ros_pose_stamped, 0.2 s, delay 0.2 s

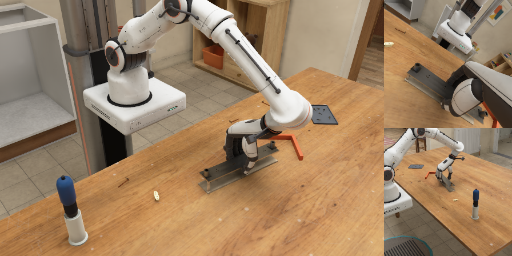R 567 58 35, 0 0 -100, -99 15 0, 22, tips 21 42 176, 29 89 177, 6 83 177, -18 92 172, -39 98 155. Base. Camera 1066 -630 717, -60 58 -55, 68 73 1
pose: {position: {x: 0.5666, y: 0.0581, z: 0.0349}, orientation: {x: 0.651, y: -0.759, z: 0.000, w: 0.001}}
gripper: {position: 0.0224}
thumb: {thumb_x: 0.0209, thumb_y: 0.0422, thumb_z: 0.1758}
index: {index_x: 0.0295, index_y: 0.0891, index_z: 0.1772}
middle: {middle_x: 0.0058, middle_y: 0.0826, middle_z: 0.1775}
ring: {ring_x: -0.0175, ring_y: 0.0918, ring_z: 0.1720}
little: {little_x: -0.0390, little_y: 0.0983, little_z: 0.1546}
base: {forward: 0.0000, left: 0.0000, turn_left: 0.000}

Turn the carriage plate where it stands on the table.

pose: {position: {x: 0.5669, y: 0.0577, z: 0.0326}, orientation: {x: 0.651, y: -0.759, z: 0.000, w: 0.003}}
gripper: {position: 0.0052}
thumb: {thumb_x: 0.0208, thumb_y: 0.0491, thumb_z: 0.1742}
index: {index_x: 0.0295, index_y: 0.0843, index_z: 0.1758}
middle: {middle_x: 0.0059, middle_y: 0.0819, middle_z: 0.1769}
ring: {ring_x: -0.0175, ring_y: 0.0914, ring_z: 0.1719}
little: {little_x: -0.0389, little_y: 0.0970, little_z: 0.1552}
base: {forward: 0.0001, left: -0.0001, turn_left: 0.000}
